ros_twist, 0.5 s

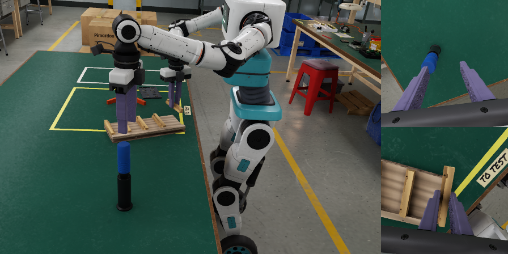R 333 63 79, -1 0 -100, -84 -54 0, 18. L 452 625 262, 0 -1 -100, -19 -98 1, 62. Base. Camera 314 1519 724, -4 -89 -46, -100 0 7

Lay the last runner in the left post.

right_twist: {linear: {x: -0.017, y: 0.060, z: -0.049}, angular: {x: 0.00, y: 0.00, z: -0.21}}
right_gripper: {position: 0.000}
left_twist: {linear: {x: 0.008, y: 0.061, z: -0.021}, angular: {x: -0.01, y: 0.00, z: -0.28}}
left_gripper: {position: 0.062}
cmd_vel: {linear: {x: 0.000, y: 0.000}, angular: {z: 0.000}}
